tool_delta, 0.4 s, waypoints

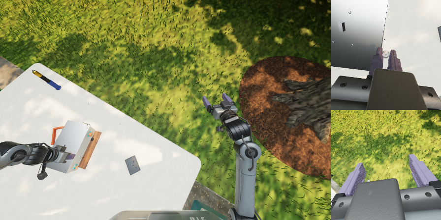R 249 575 289, -15 43 89, 99 0 17, 94. L -536 756 16, 1 100 0, 96 -1 -27, 15. Base. Head 0 69. Camera 1758, 0 93 36, 100 0 0

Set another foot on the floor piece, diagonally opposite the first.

R500500500 L418360491500500500494 E500500
